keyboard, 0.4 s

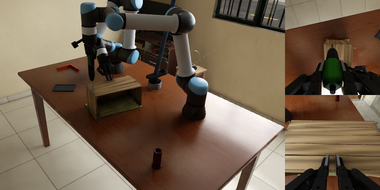R -182 695 1448, 36 70 -61, -86 0 -51, 14. L -259 519 1279, 0 100 0, -51 0 86, 33. Camera 1638, 2 49 87, 100 -4 0

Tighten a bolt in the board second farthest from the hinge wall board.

L> f1 w1 x10
